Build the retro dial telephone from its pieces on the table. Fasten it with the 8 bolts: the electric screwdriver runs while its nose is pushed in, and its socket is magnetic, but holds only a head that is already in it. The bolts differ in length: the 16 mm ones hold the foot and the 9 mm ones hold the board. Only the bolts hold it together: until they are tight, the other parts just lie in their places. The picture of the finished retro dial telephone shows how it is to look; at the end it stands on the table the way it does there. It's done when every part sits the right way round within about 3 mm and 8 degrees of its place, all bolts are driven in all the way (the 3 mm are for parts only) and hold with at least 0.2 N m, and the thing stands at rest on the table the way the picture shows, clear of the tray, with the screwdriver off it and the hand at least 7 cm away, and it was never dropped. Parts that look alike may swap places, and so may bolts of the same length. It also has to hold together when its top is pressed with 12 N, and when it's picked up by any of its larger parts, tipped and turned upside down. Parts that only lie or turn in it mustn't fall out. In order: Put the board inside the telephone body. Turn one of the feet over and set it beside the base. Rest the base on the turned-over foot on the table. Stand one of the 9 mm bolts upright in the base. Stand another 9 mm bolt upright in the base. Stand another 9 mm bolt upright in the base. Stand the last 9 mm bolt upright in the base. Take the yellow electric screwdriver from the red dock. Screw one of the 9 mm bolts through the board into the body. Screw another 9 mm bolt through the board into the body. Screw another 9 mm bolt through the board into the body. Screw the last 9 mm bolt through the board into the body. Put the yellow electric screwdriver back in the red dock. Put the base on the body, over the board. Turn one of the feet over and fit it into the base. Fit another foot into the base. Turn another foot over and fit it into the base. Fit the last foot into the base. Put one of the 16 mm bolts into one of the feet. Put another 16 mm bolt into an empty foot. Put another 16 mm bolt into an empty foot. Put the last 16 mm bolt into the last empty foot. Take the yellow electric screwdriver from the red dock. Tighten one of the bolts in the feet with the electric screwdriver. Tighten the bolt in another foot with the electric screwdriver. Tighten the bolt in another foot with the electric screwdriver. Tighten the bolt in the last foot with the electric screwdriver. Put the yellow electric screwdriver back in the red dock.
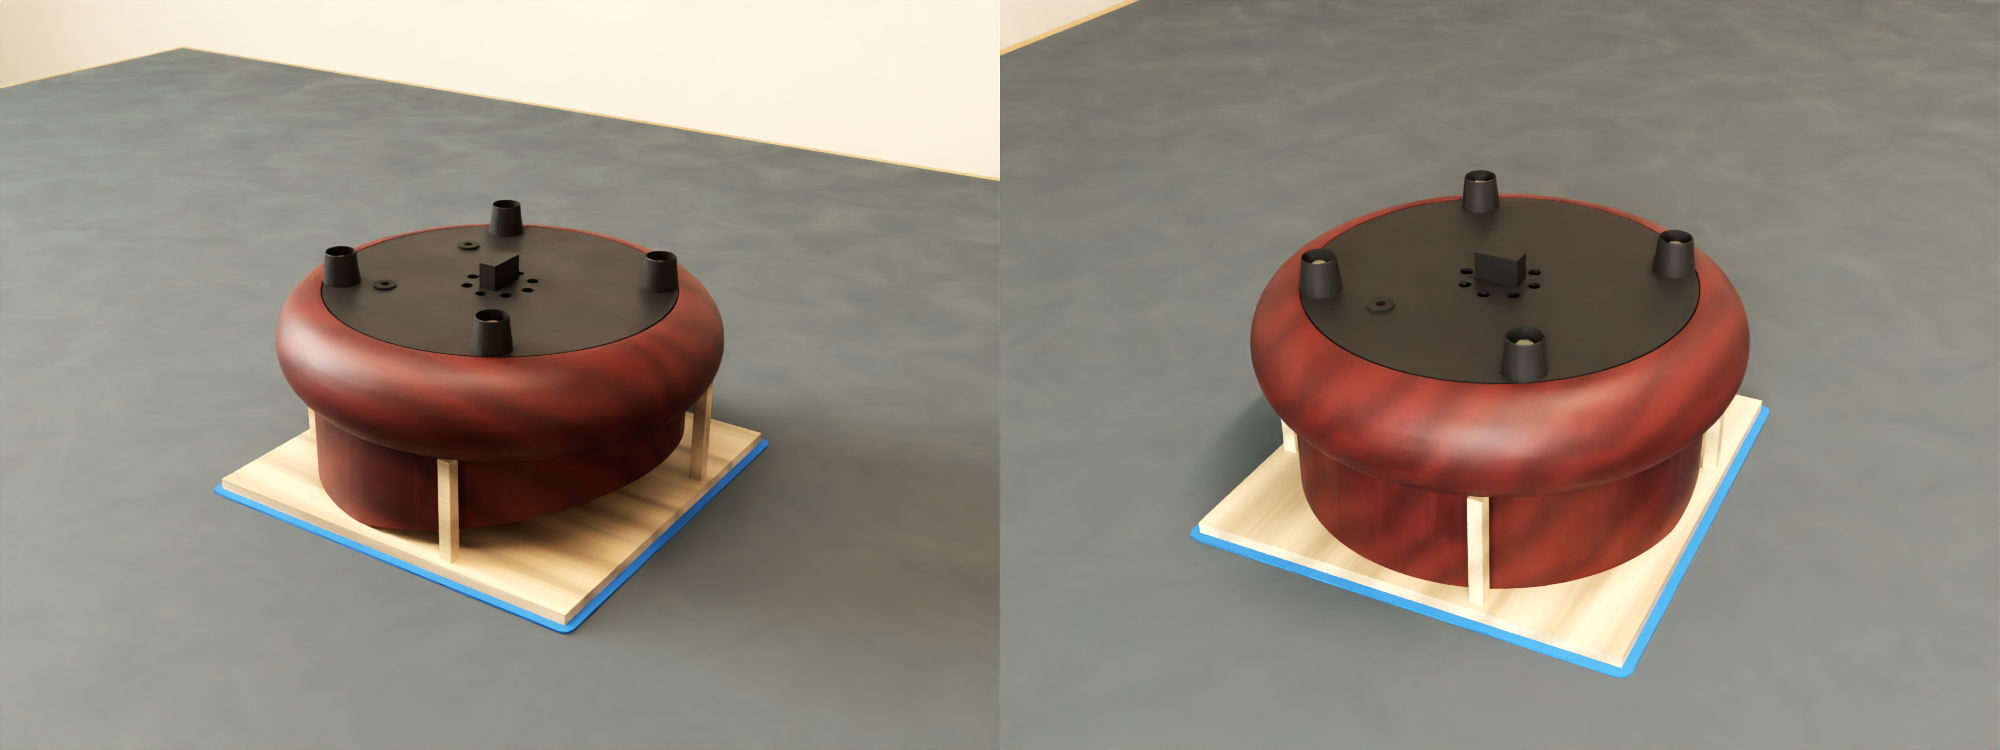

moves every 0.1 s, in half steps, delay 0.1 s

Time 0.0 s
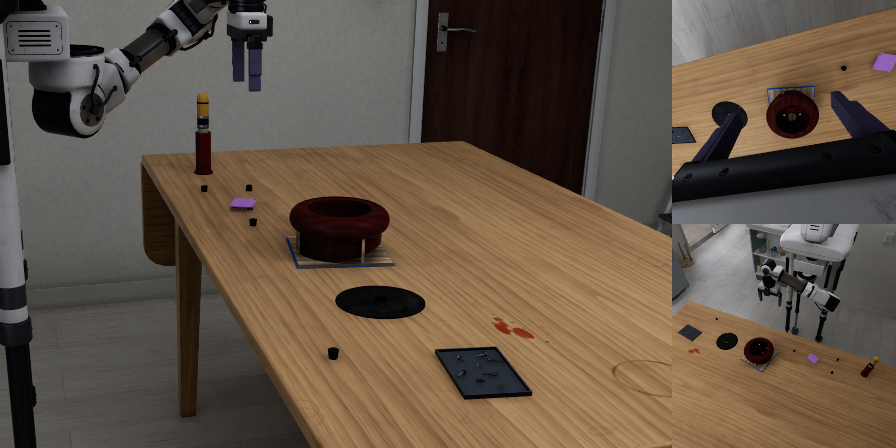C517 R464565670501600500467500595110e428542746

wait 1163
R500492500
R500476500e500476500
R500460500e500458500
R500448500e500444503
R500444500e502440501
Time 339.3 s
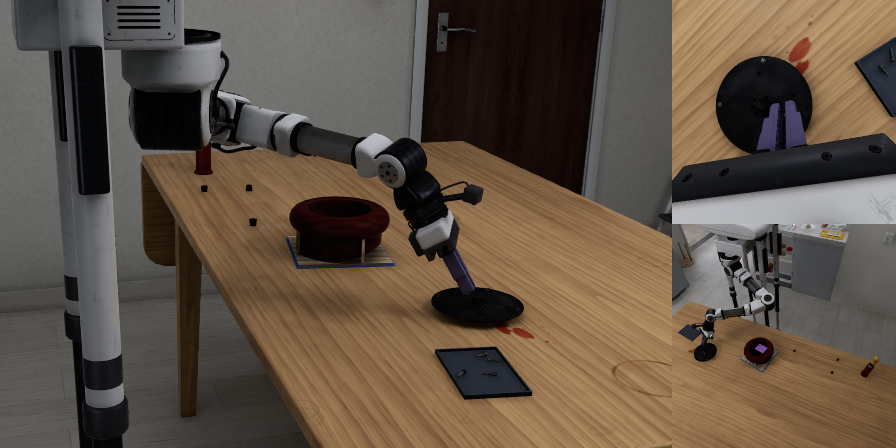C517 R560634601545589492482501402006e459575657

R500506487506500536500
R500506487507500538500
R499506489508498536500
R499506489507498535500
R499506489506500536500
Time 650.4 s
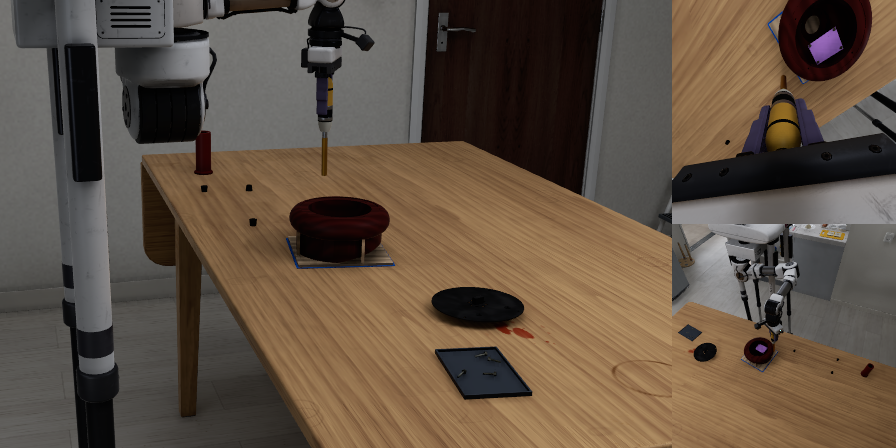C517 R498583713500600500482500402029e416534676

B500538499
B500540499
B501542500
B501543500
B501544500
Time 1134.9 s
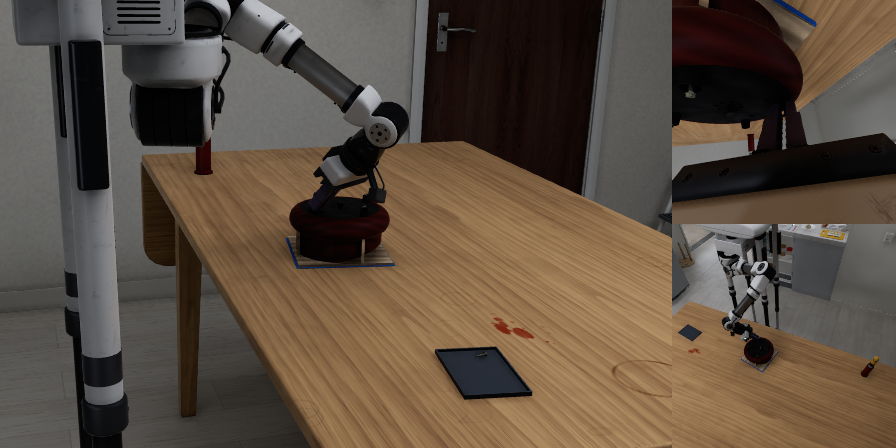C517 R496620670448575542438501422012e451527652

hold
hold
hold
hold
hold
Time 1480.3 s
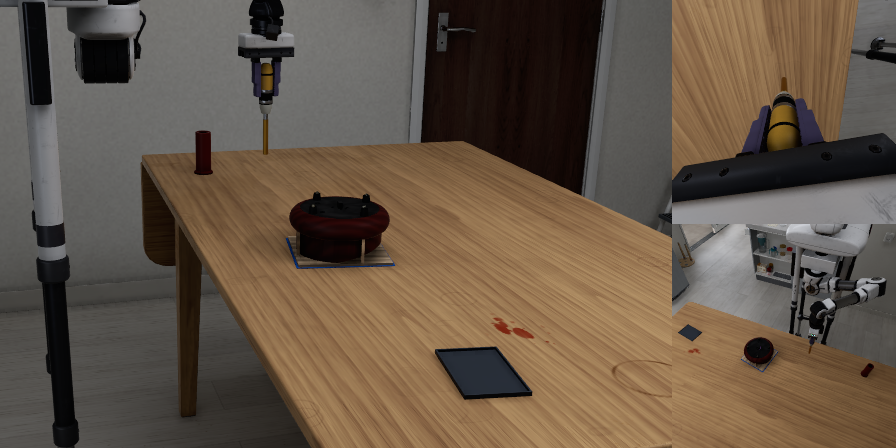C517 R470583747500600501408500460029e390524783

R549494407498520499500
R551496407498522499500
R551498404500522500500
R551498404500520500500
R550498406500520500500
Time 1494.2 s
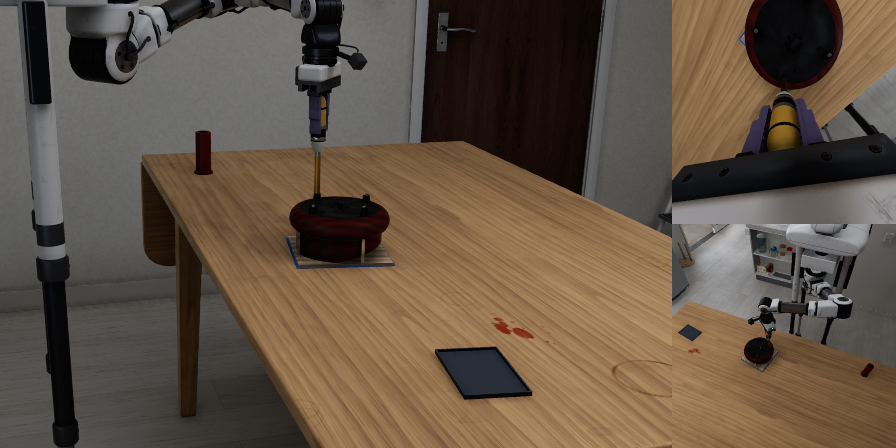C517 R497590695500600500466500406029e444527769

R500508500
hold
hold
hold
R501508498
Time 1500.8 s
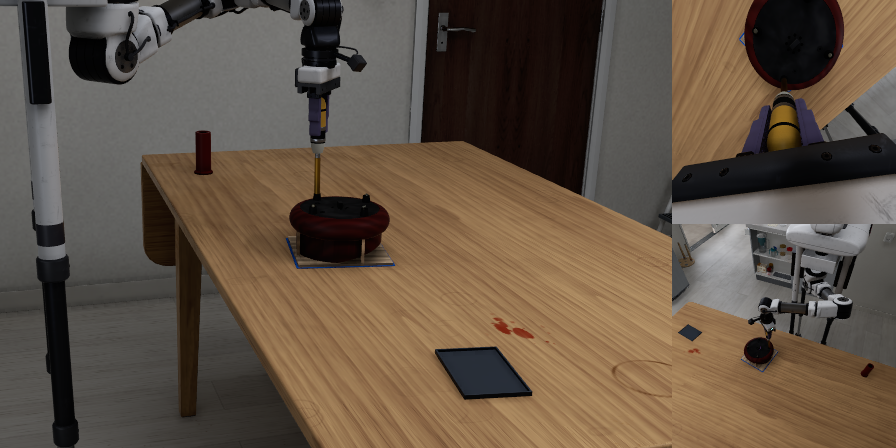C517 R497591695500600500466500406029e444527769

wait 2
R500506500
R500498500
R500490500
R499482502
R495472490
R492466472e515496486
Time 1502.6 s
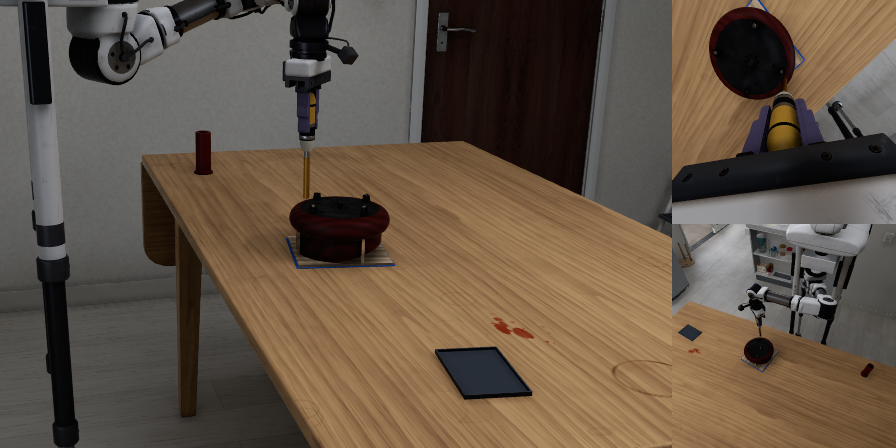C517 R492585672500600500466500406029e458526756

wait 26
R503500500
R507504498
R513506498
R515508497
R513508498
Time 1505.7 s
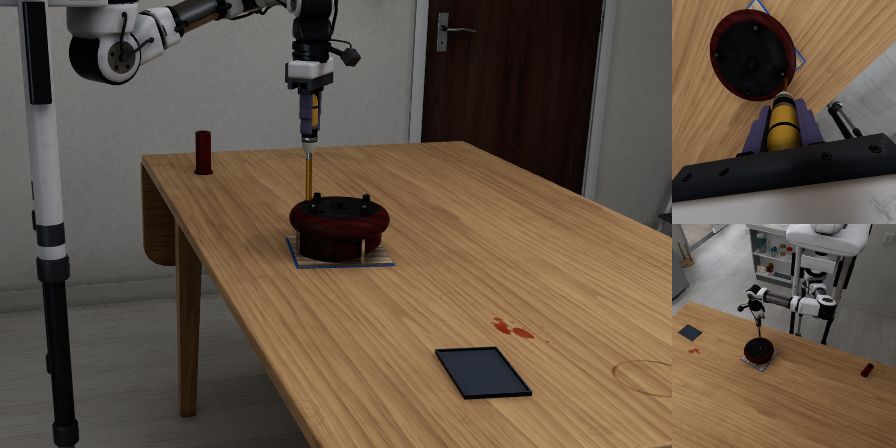C517 R494586671500600500466500406029e459527755

R507508498
hold
hold
hold
R500500500
hold
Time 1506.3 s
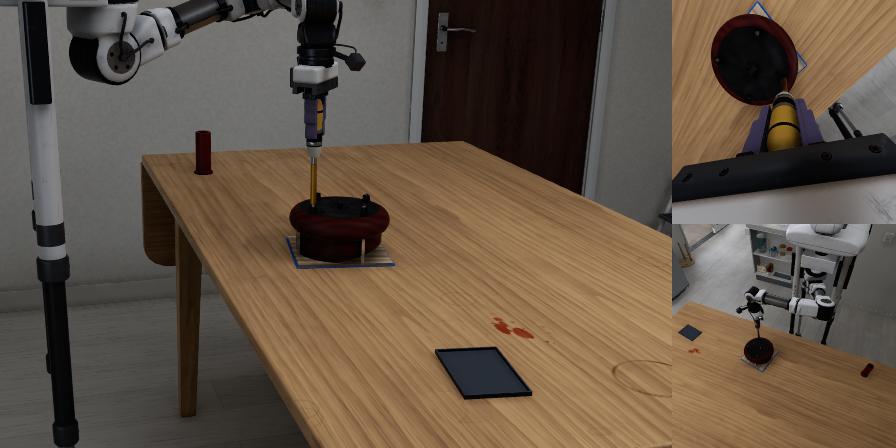C517 R495587671500600500466500406029e459527755

hold
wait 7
R500500497
hold
R500502500
R502502501
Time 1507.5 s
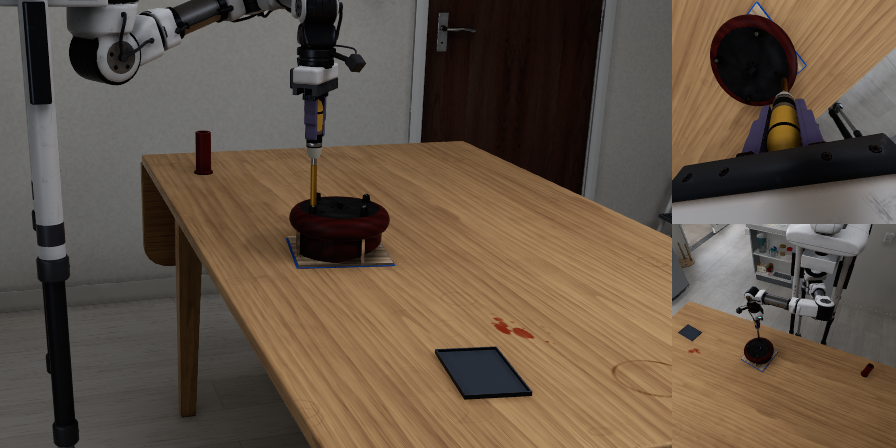C517 R495588671500600500466500406029e459527754

R503502500
R503500500
R503500500500504500500
R503502500500516503500
R506502500499528504500
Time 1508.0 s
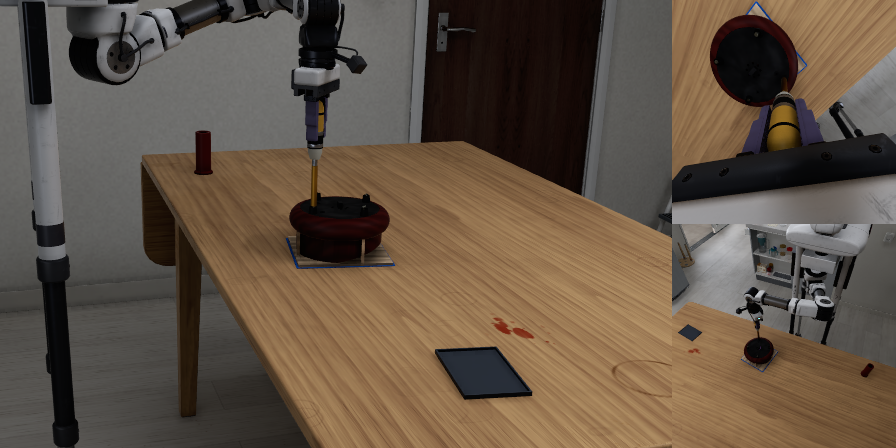C517 R496588671499600500462500408029e460528754

R507500501499534504500
R508500499499536504500
R507500498499536504500
R507500498498536506500
R507500501496536505500
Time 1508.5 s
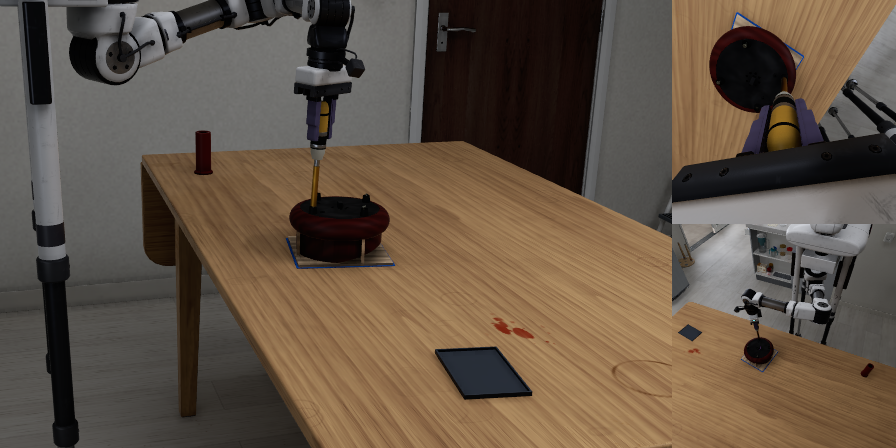C517 R498588671493600501434496425029e463532752

R507500501496536505500
R503500500496534502500
R501500498497534500500
R500500500496536499500
R500500500496536499500
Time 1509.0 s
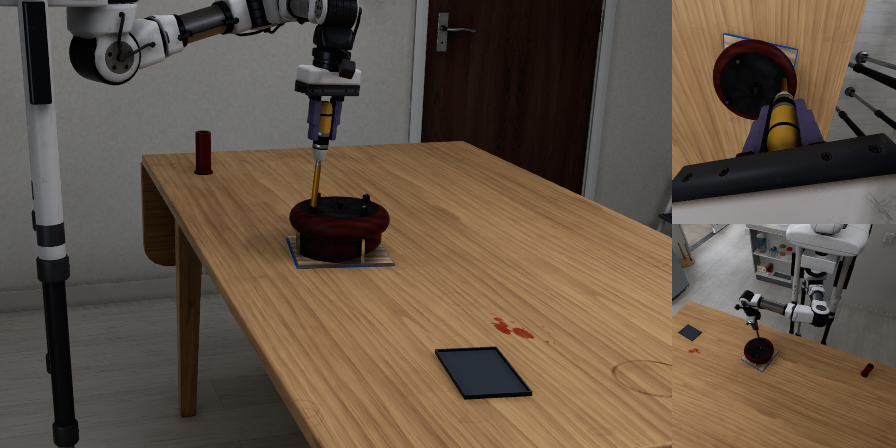C517 R498589671491600500414492450029e464536752

R500502500496536499500
R501500498497536500500
R501500498497534500500
R500500500496534499500
R500502500496536499500
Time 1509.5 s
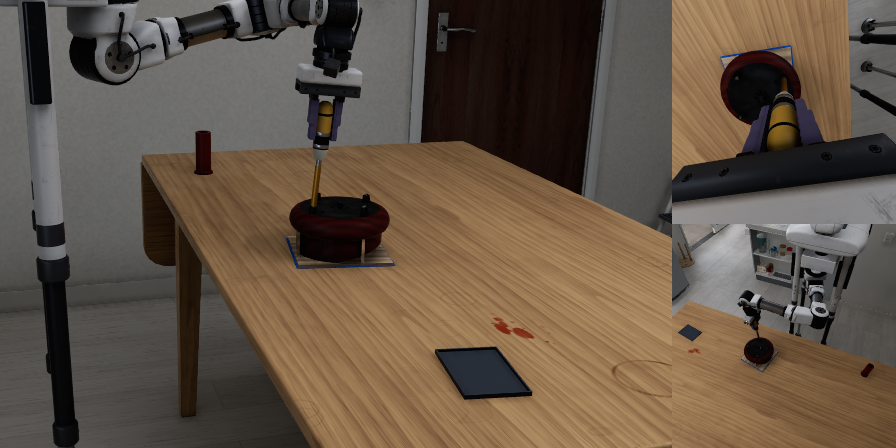C517 R498589671491600500402491481029e465539752

R498500499496532499500
R496500499498520496500
R493500499500506494500
R493500499498500493500
R493500499498500493500
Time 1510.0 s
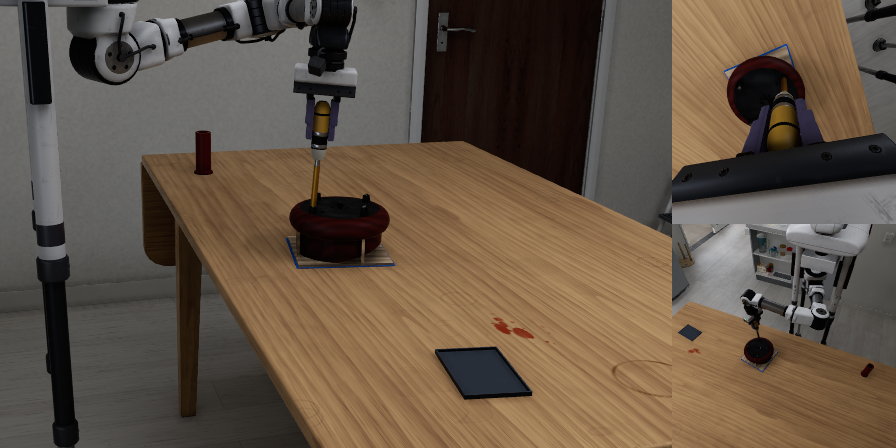C517 R497588671495600501400495497029e464540753

R493500499500500494500
R493500499500500494500
R492502501500500494500
R492500501500500494500
hold
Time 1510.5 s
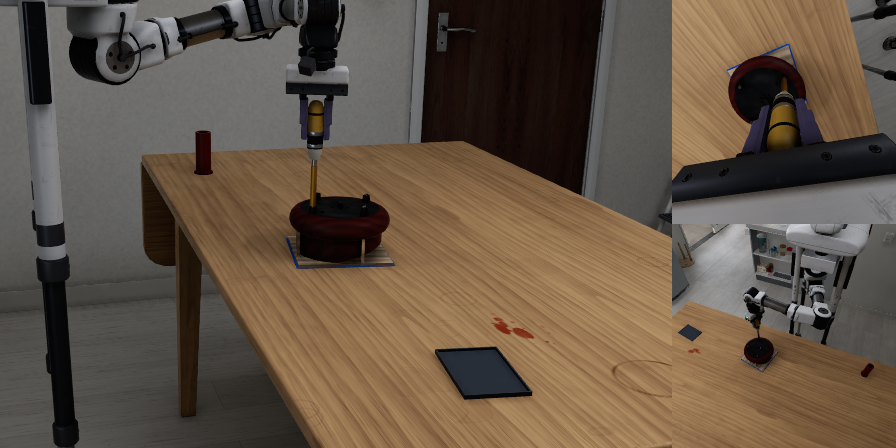C517 R495588671500600501400500497029e463539755

hold
hold
hold
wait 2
Re487460500
hold
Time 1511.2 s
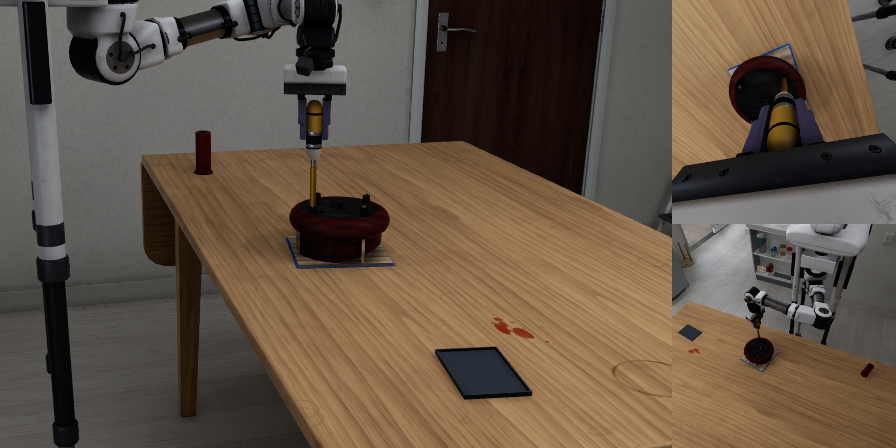C517 R495588671500600501400500497029e462535755

hold
hold
R500502500
R500504500
R501508498
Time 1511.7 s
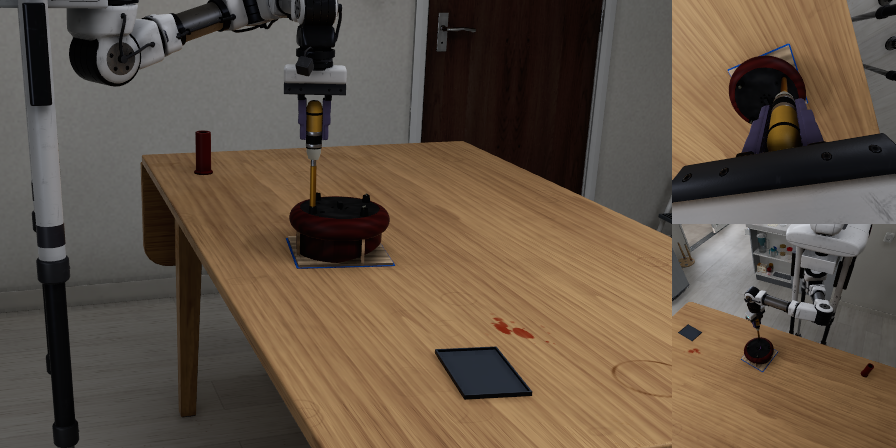C517 R495588671501600501400501497029e461533755

R500510500
R500510500
hold
hold
hold
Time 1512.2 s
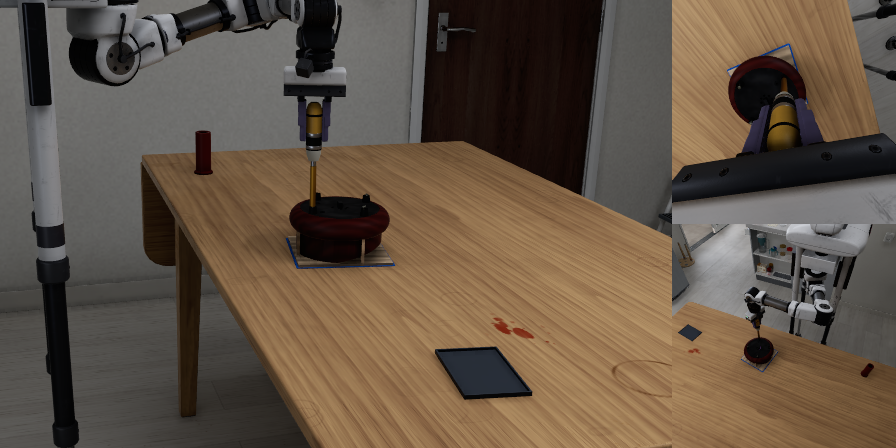C517 R495589671501600501400501497029e461534755

hold
hold
hold
hold
R500508500
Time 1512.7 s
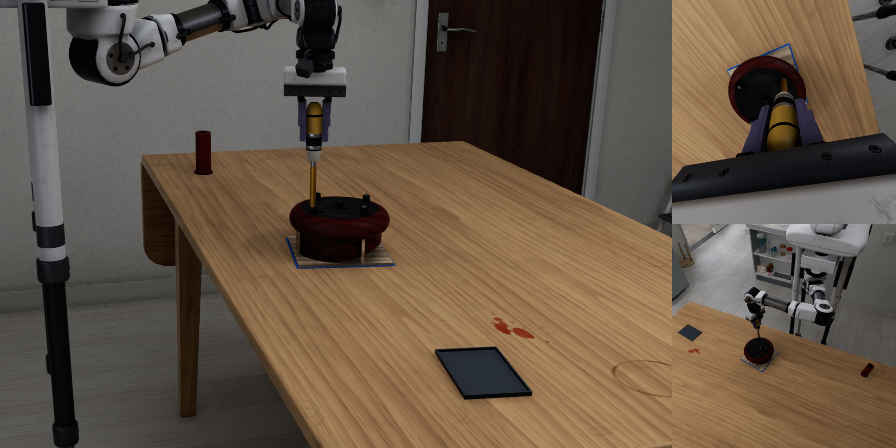C517 R495589671501600501400501497029e461534755

hold
hold
hold
hold
R501508498
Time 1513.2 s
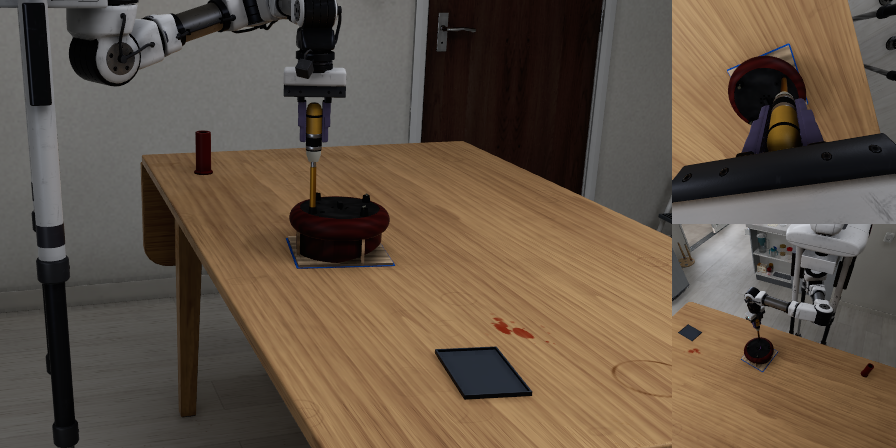C517 R495589671501600501400501497029e461534755

hold
hold
hold
hold
hold
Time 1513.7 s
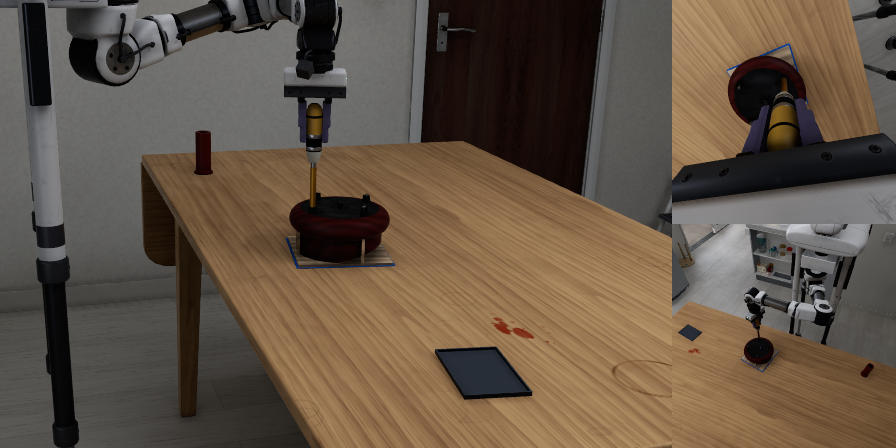C517 R495590671500600501400500497029e462534754

hold
hold
hold
R500508500
hold
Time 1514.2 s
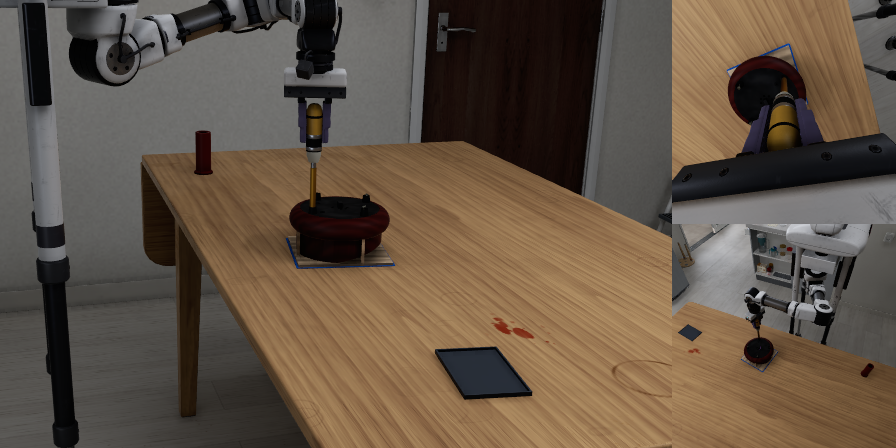C517 R495590671500600501400500497029e462534755

hold
hold
hold
hold
R501508498
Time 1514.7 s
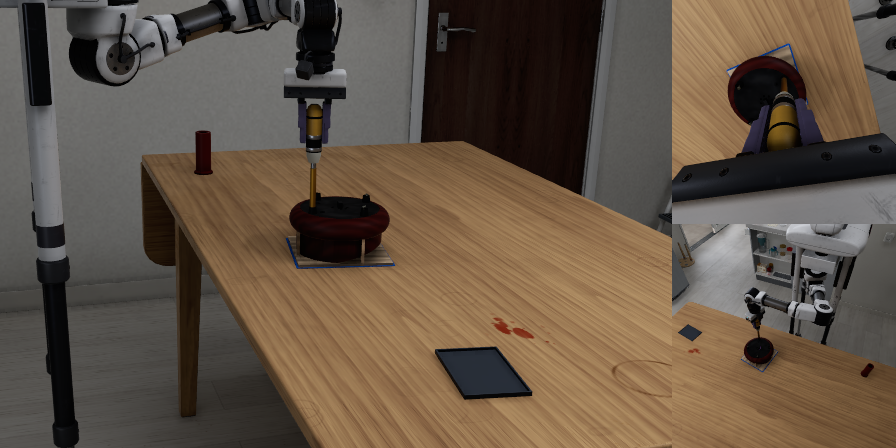C517 R495590671500600501400500497029e462534755

hold
hold
hold
hold
hold
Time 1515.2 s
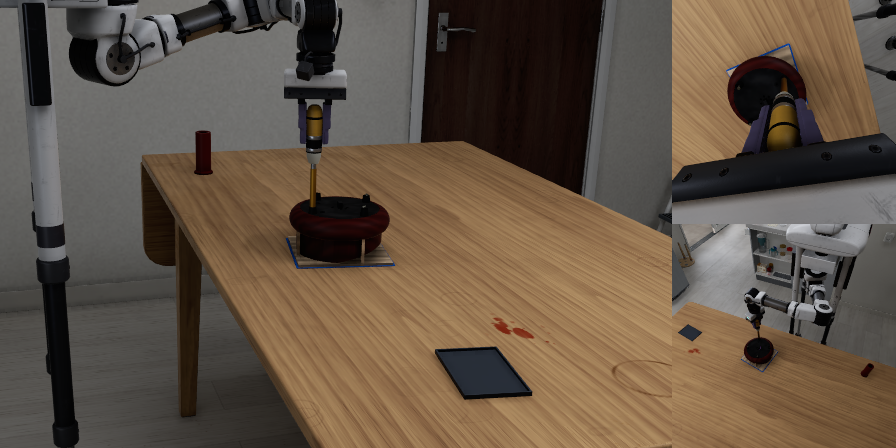C517 R495590671500600501400500497029e462534754

hold
R500508500
hold
hold
hold
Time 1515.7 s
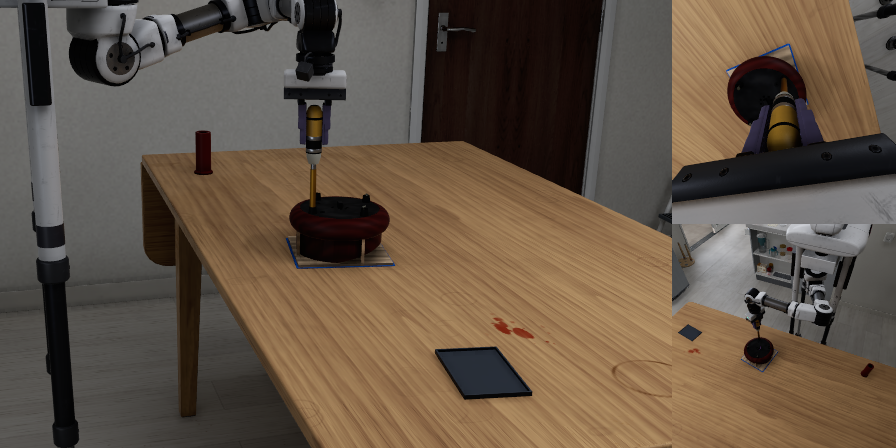C517 R495591671500600501400500497029e462534755

hold
hold
R500508500
hold
hold
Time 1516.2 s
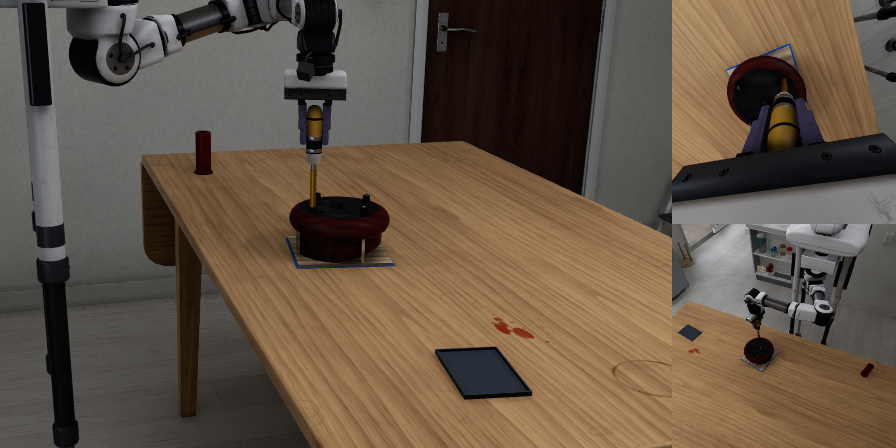C517 R495591671500600501400500497029e462534755

hold
hold
hold
R500508500
hold
hold
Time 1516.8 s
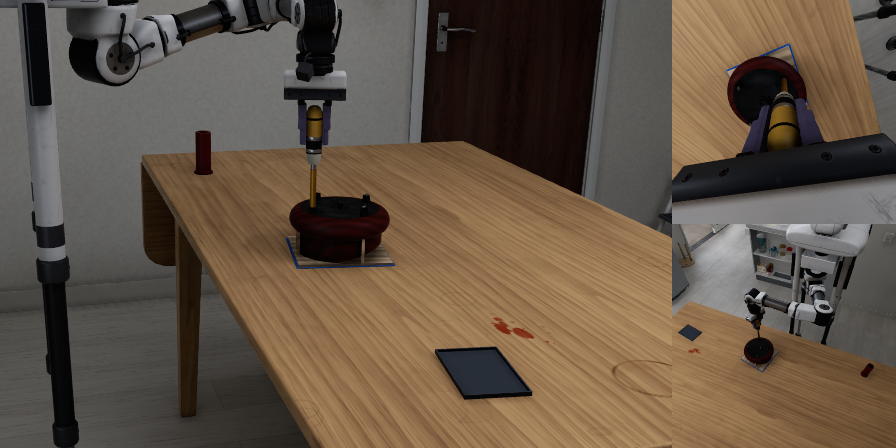C517 R495591671500600501400501497029e462534755

R500508500
hold
R500510500
hold
hold
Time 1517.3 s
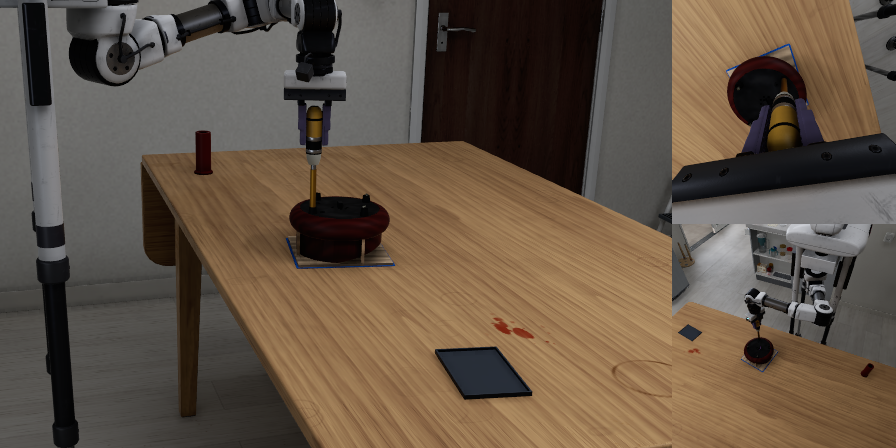C517 R495591671501600501400501497029e462535755

R500500500
hold
hold
hold
hold
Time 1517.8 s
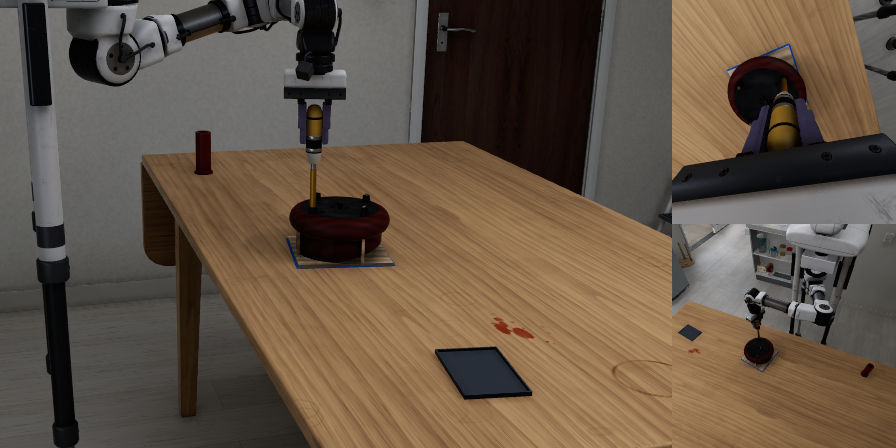C517 R495590671500600501400501497029e461534755

hold
hold
hold
hold
hold
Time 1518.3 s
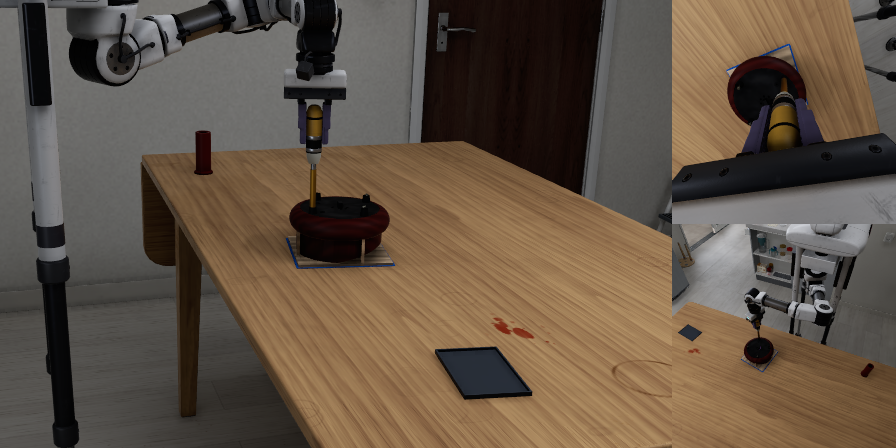C517 R495590671500600501400500497029e461534755

hold
hold
hold
hold
hold
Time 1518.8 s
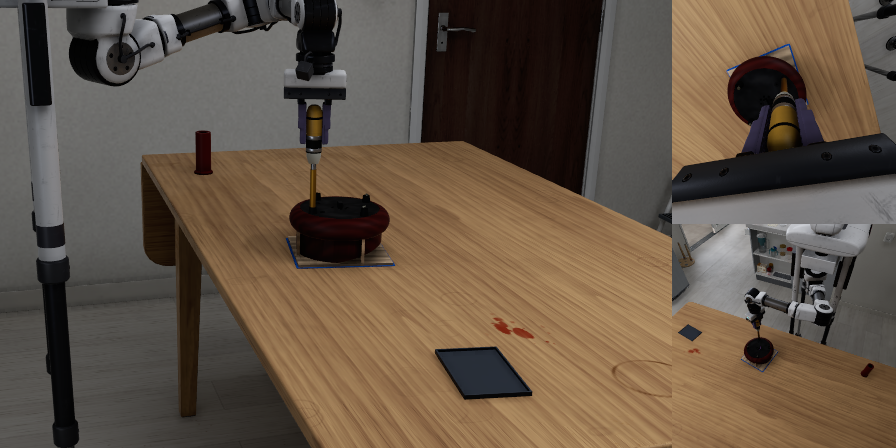C517 R495590671500600501400501497029e461534755

hold
hold
hold
hold
hold
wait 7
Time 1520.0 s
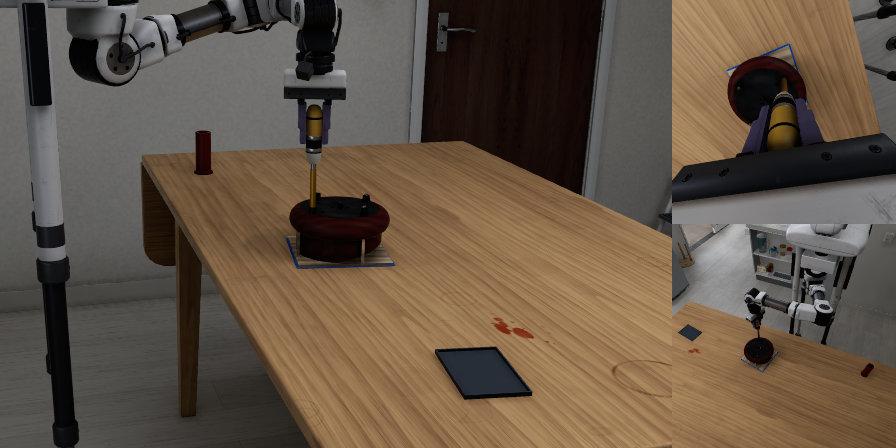C517 R495590671500600501400501497029e461534755

hold
hold
hold
hold
hold
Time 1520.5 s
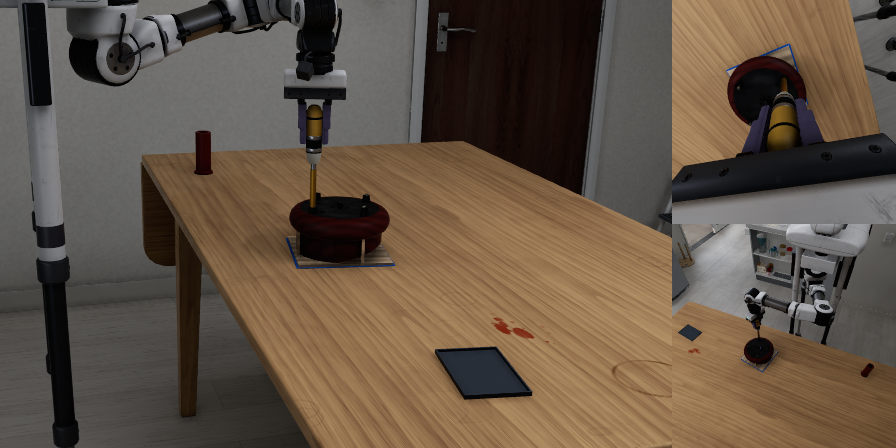C517 R495590671500600501400500497029e461534755

hold
hold
hold
hold
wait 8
R500500500
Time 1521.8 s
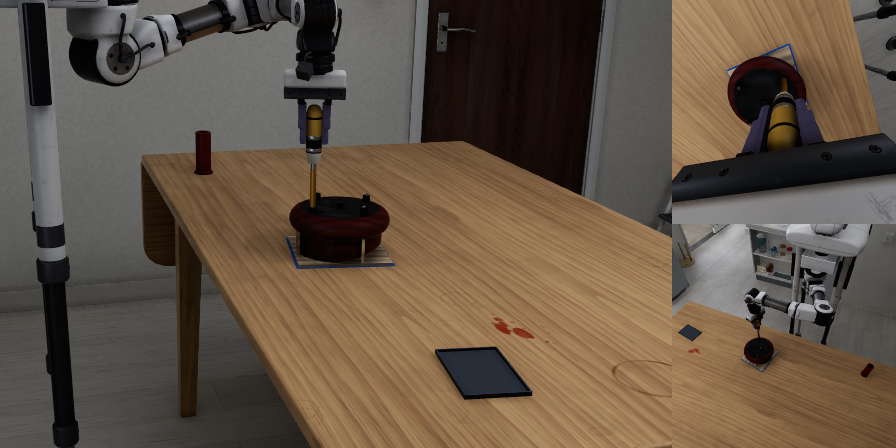C517 R495590671500600501400501497029e461534755

R502494501
R502486501
R499476502
R509470502
R533476502
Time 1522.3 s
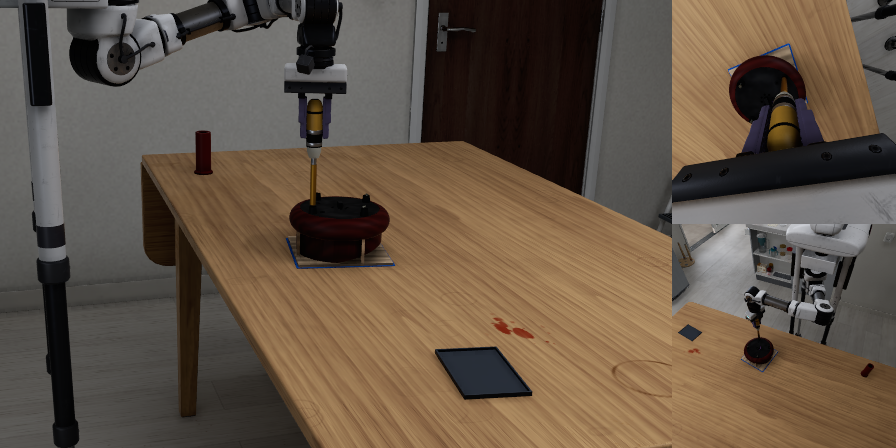C517 R495586671500600501400500497029e461532755

R554484502
R567494502
R571498500
R570498502
R560500501
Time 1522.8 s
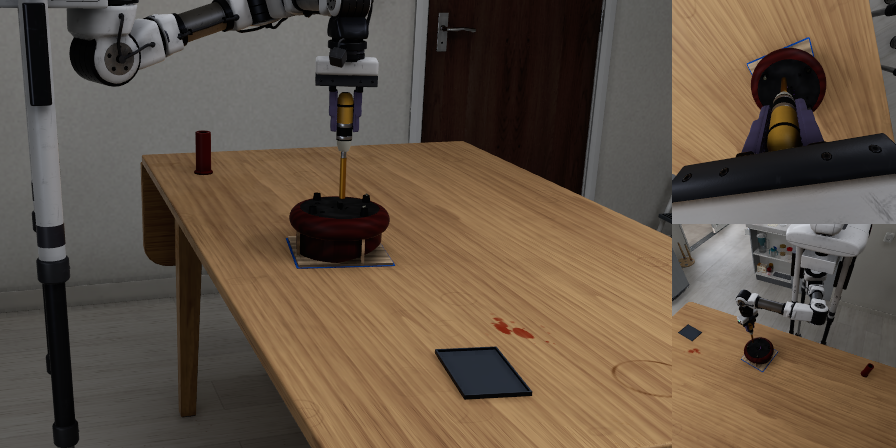C517 R512584672500600501400500497029e466533749

R544500501
R524500500
R508498499
hold
hold
hold
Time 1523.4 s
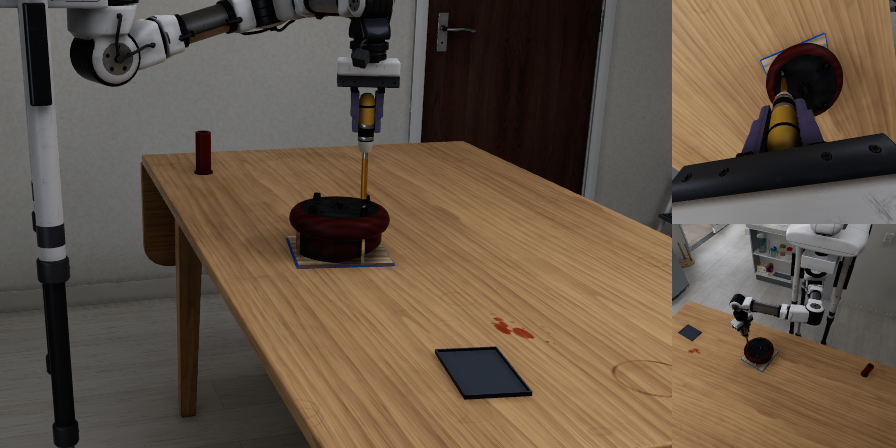C517 R519584672500600501400500497029e467534746

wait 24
R500500500
R501502493
R500506487
R502510489
R501510493
R501506496
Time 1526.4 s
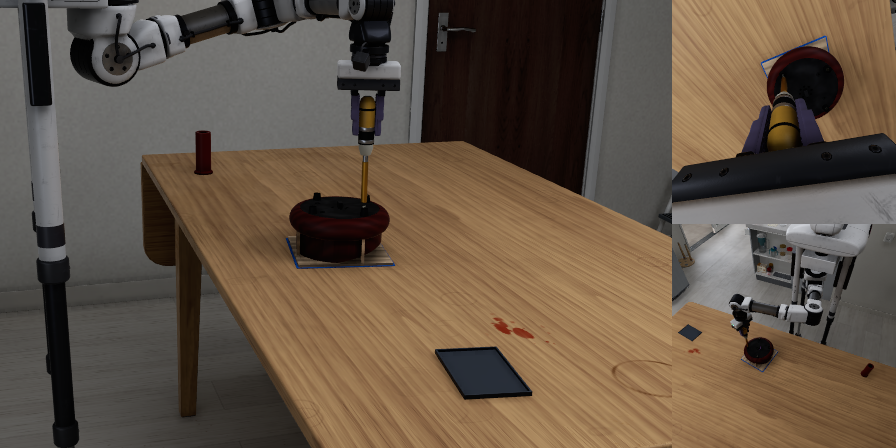C517 R519586670500600501400500497029e469535745

hold
R500498500
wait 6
R500498503
hold
hold
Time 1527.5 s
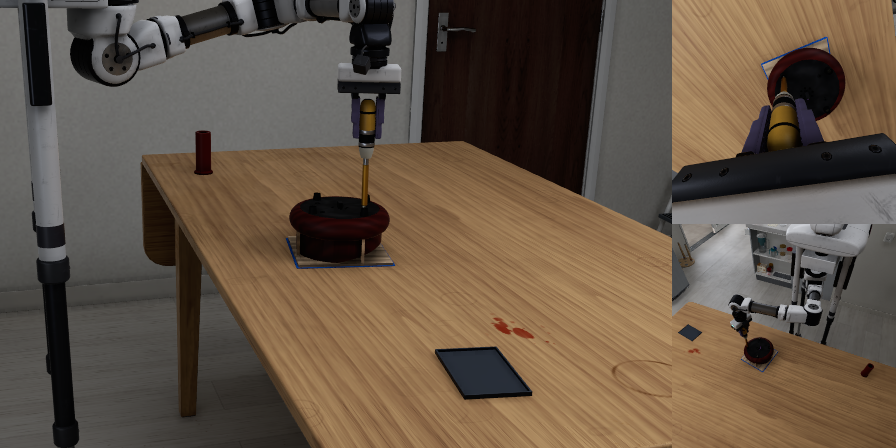C517 R519587670500600501400500497029e469535745

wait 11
R498500499
R498502499
hold
R500500500
R500500503
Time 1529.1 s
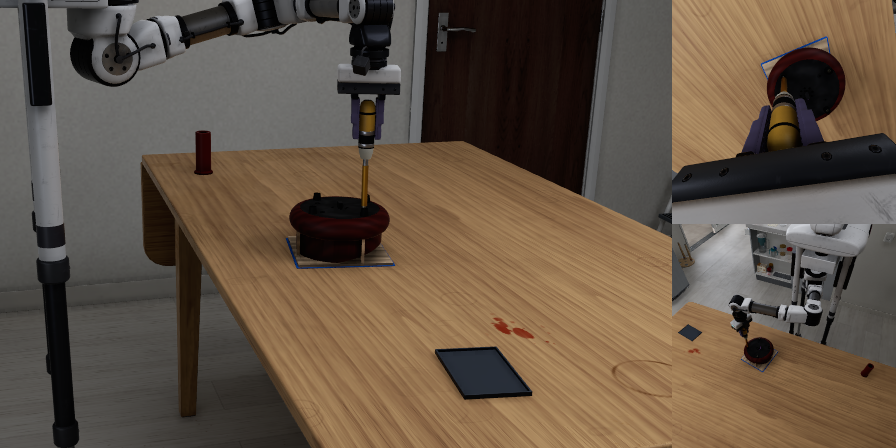C517 R519587670500600501400500497029e469535745

R499502504
hold
R499502504497492500500
R499502507493478499500
R498502511487468500500
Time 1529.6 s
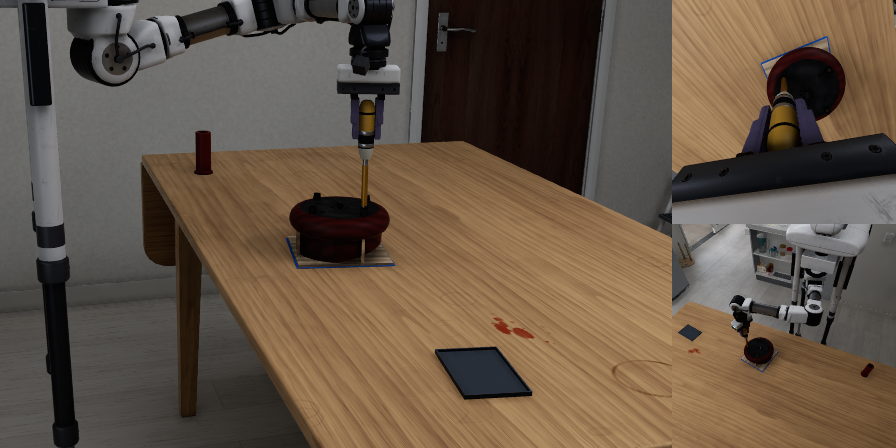C517 R519587671501600499400501493029e467535747

R498502514486466501500
R500502516487464502500
R498500514487464502500
R497498513487466502500
R498500514487466502500
